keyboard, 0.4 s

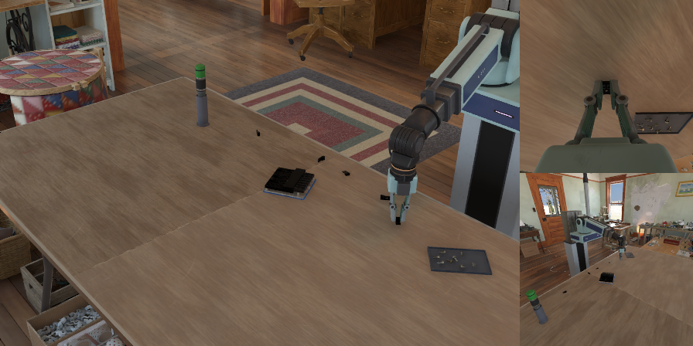R 371 1004 1490, 0 100 0, 100 0 -9, 12. Base. Camera 1040, 0 50 86, 100 1 0

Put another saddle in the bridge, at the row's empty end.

> a71 r23 w38 q15 x3
